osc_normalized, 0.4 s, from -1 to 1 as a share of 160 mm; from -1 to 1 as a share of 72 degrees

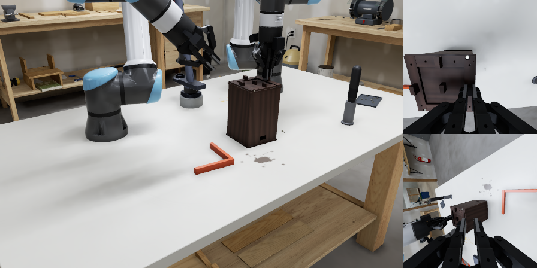R 458 -263 318, 18 68 -71, -18 -68 -71, 15. L 407 23 230, 0 0 -100, 12 99 0, 7. Camera 1212 -871 544, -72 55 -42, 61 79 0

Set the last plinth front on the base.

[0.000, 0.000, 0.000, 0.000, 0.000, 0.000, 0.65, 0.001, -0.002, -0.014, 0.000, 0.000, 0.000, 1.00]
